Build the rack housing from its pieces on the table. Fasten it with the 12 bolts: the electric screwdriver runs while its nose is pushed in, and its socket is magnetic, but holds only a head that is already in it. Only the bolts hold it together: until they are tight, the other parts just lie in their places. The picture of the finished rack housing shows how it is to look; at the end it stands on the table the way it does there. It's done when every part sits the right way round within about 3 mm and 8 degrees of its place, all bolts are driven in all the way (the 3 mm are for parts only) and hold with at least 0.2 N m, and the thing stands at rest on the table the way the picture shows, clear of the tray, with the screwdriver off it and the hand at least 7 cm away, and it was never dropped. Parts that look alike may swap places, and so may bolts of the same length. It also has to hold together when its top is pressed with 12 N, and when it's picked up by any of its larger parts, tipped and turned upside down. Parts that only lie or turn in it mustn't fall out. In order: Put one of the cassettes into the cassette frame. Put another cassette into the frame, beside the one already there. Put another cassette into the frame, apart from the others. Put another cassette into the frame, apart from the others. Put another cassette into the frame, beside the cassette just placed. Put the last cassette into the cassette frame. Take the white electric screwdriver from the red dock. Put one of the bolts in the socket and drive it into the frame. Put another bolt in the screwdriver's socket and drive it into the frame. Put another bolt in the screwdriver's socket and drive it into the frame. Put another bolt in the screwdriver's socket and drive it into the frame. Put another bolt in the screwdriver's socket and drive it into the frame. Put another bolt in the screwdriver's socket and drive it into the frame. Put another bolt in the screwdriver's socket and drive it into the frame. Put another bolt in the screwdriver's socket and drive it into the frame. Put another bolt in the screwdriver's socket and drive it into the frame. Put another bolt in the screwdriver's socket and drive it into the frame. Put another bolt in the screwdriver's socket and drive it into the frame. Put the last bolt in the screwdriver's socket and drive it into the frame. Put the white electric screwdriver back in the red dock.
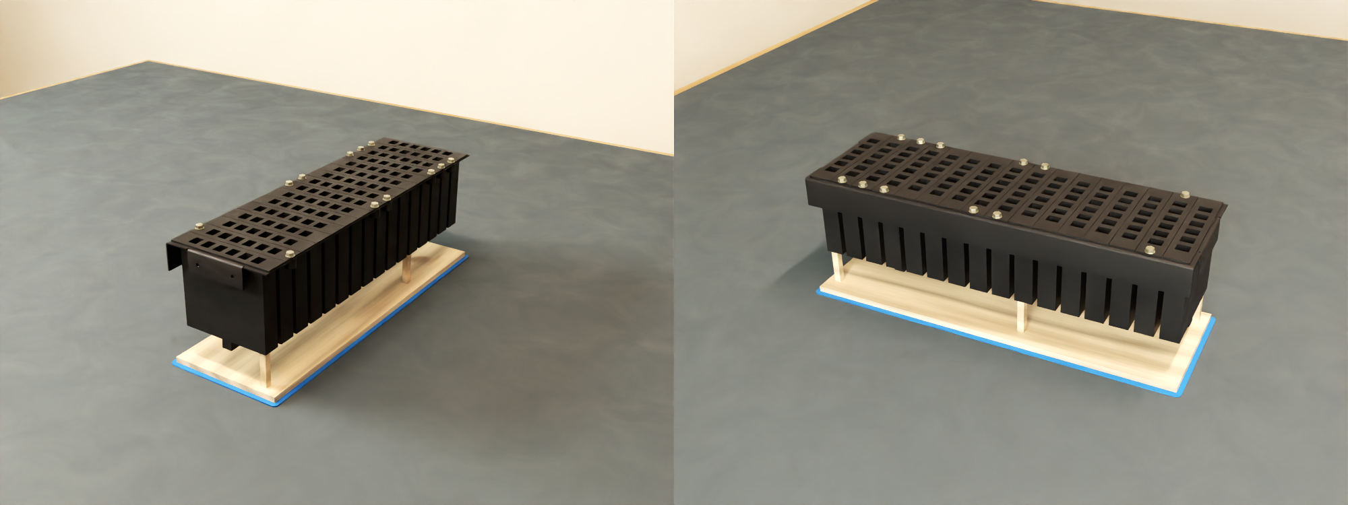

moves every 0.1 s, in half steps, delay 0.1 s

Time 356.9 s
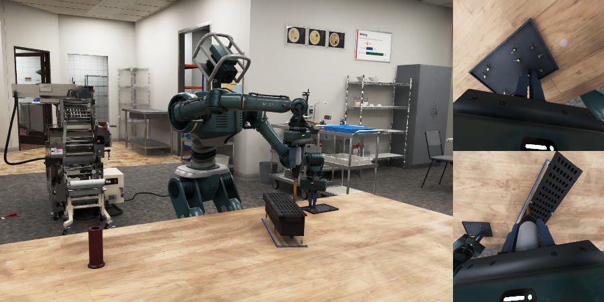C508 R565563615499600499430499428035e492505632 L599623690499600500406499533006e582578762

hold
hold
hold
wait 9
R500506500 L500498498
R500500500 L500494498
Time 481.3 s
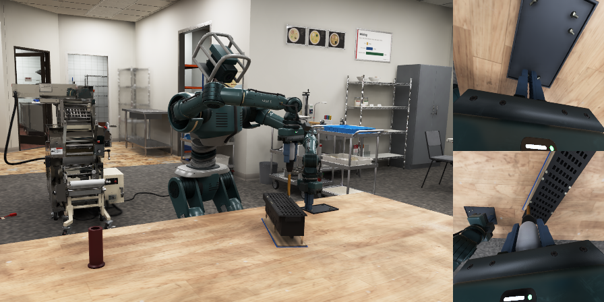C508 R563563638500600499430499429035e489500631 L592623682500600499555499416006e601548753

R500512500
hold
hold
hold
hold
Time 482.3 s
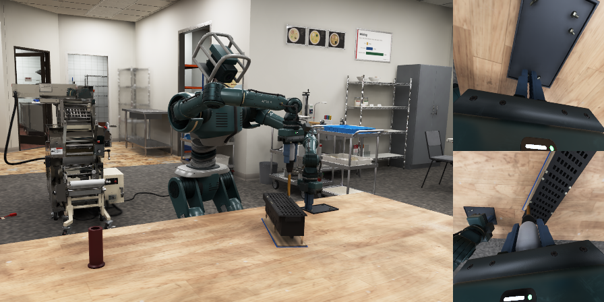C508 R563563638500600499430499429035e489500631 L592623682500600499555499416006e601548753

R500512500
hold
hold
hold
hold
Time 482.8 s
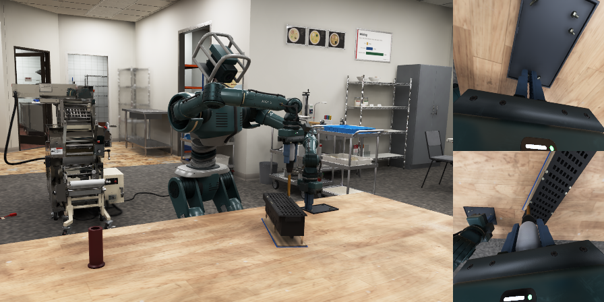C508 R563564638499600499430499429035e489500631 L592623682500600499555499416006e601548753

R500512500
hold
hold
hold
hold
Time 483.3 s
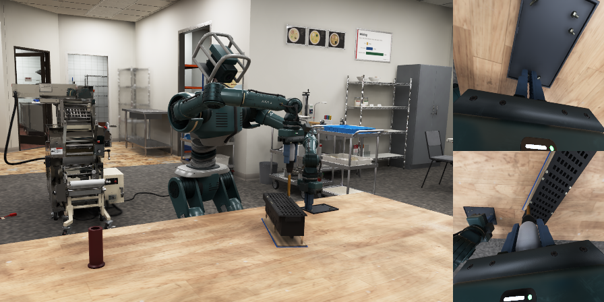C508 R563564638499600499430499429035e489500631 L592623682500600499555499416006e601548753

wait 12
R500508500 L502500500
R500504500 L502496500
R500496500 L505494505
R500484500 L509494509
R500478500 L511498511500498500500
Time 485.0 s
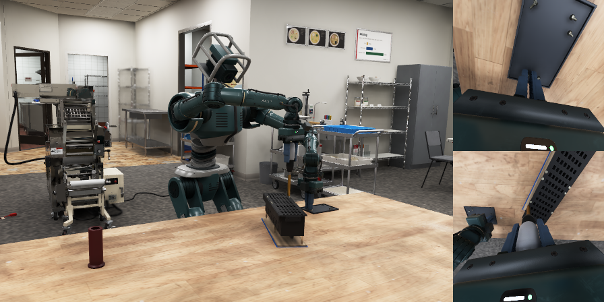C508 R563563638499600499430499429035e489500631 L592622682500600499555499416006e601547754

R500474500 L507502509
R500486500 L503506504
L502506502
L500504500500500500514
L500502500500500500505
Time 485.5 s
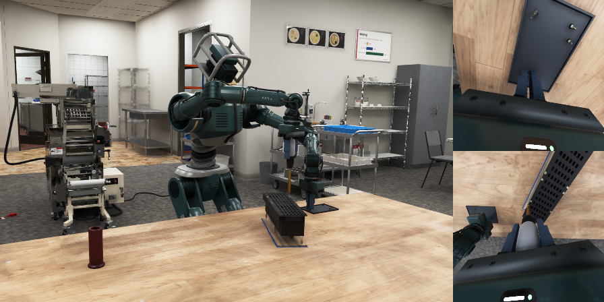C508 R563559638499600499430499429035e489498631 L594623684500600499556500417006e602547756

L500500500
R500498500
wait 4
L498500500
L496500498
L493498495
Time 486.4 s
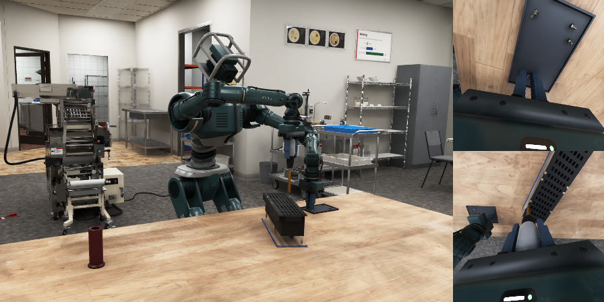C508 R563559638499600499430499429035e489498631 L594623684500600499556500417011e602547756

L491496493
L491496493
L493496495
L494498497
hold
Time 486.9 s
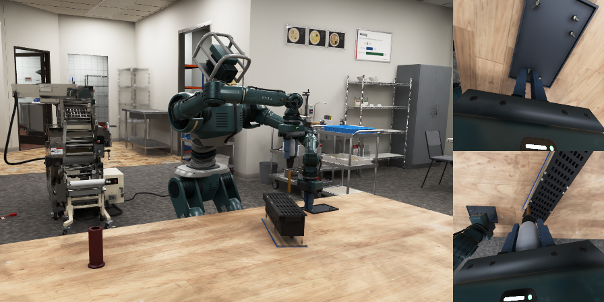C508 R563559638499600499430499429035e489498631 L592622682500600499556499417011e601547754

hold
hold
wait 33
L500500502500508498500
L500502502500516498500
L500502502500518500500
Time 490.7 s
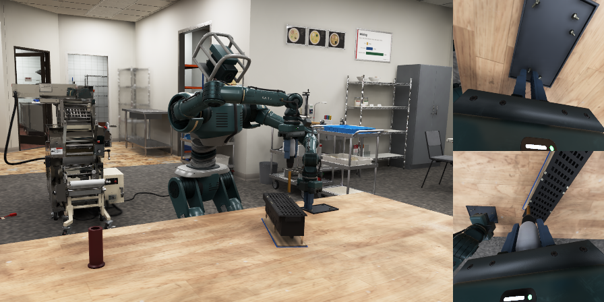C508 R563559638499600499430499429035e489498631 L592622682500600499554499416011e601547754

L500504502500516500500
L500504502498510500500
hold
L500502500500502500500
L500502500500502500497
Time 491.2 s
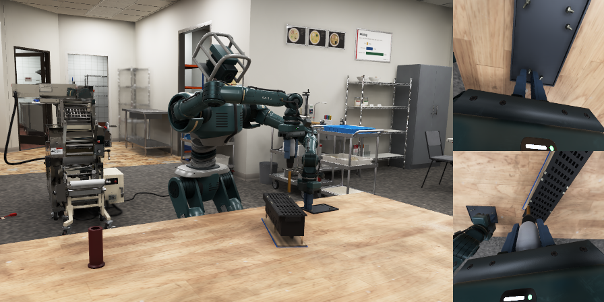C508 R563559638499600499430499429035e489498631 L591623683500600498544498410011e601547755

L500502500500500500500
L500502500500498500497
hold
L500502498500500500500
hold
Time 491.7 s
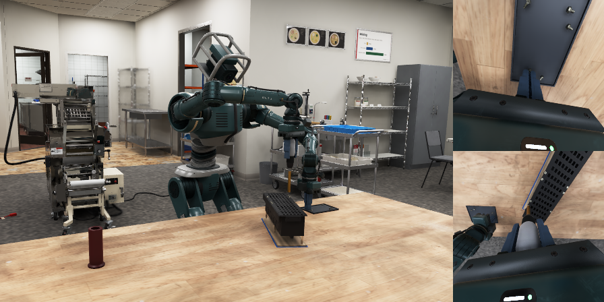C508 R563559638499600499430499429035e489498631 L591623683500600499543499410002e601548755

hold
hold
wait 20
R504496502 L500500500
R513492508 L500494500
R528486518e527490522 L501484496501506494500e503484492
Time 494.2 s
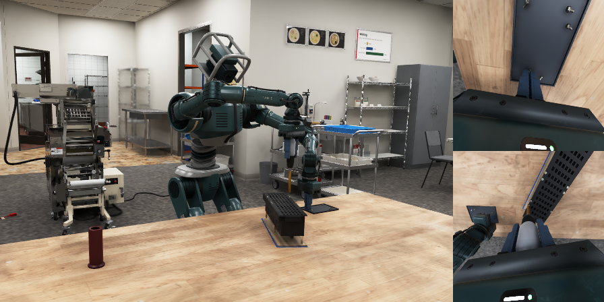C508 R564559638499600499430499429035e489498631 L591623683500600499543499410002e601548755

R547476530 L501474492506516485500
R561466540 L498470486510526473500
R567466545 L499468480511536461500
R567468545 L499468474510544451500
R561476540 L498466467507546446500
